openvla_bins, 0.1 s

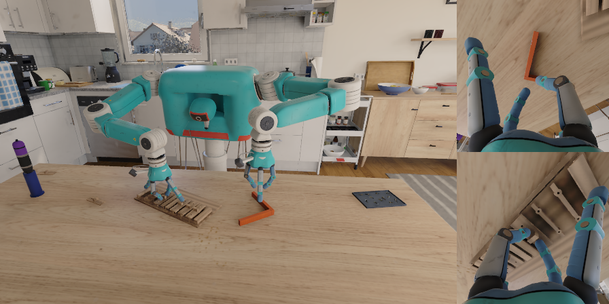R -238 159 906, 6 93 37, 54 -35 77, 16, tips 0 -15 123, 94 0 110, 0 15 124, -92 0 112. L 99 105 784, 2 92 40, -99 -3 10, 18, tips 0 15 123, 90 0 114, 0 -16 123, -96 0 109. Base. Camera 535, -2 -92 -40

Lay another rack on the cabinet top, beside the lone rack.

128 126 127 128 128 128 33 128 128 128 128 128 128 128 128 128 129 128 129 128 128 128 128 128 128 36 128 128 128 128 128 128 128 128 128 128 128 128 128 128 128
